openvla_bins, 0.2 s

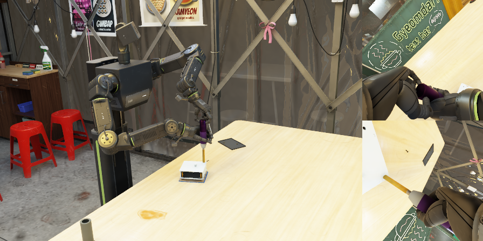R 136 99 1819, 82 45 -36, 47 -16 87, 0, tips 13 38 101, 18 42 104, 5 38 101, -10 40 102, -23 38 90. L 104 15 1811, 5 95 31, -83 -13 54, 16, tips 14 -19 91, 14 -58 92, 5 -38 53, -9 -36 47, -18 -35 43. Base. Camera 837, -5 -95 -31

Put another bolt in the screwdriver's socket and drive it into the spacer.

128 128 128 128 128 128 1 128 128 128 128 128 128 128 128 128 128 128 128 128 128 128 128 128 128 128 128 128 4 128 128 128 128 128 128 128 128 128 128 128 128 128 128 128 128 128 128
